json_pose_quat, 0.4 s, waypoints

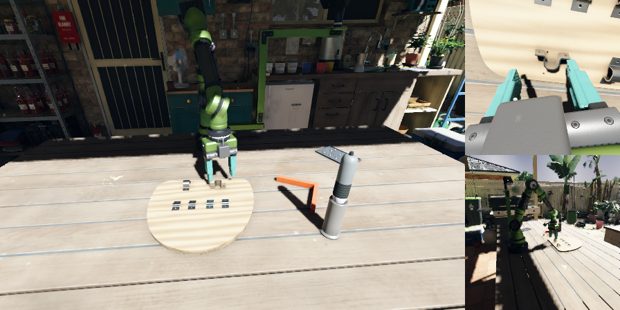R 333 27 54, 2 0 -100, 29 -96 0, 63. Camera 906 29 422, -88 5 -47, 7 100 -2
{"arm": {"position": [0.333, 0.027, 0.054], "rotation": [0.000, 0.989, 0.149, 0.012], "gripper": 0.063}}

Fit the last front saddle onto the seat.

{"arm": {"position": [0.334, 0.018, 0.055], "rotation": [0.003, 0.983, -0.018, 0.182]}}
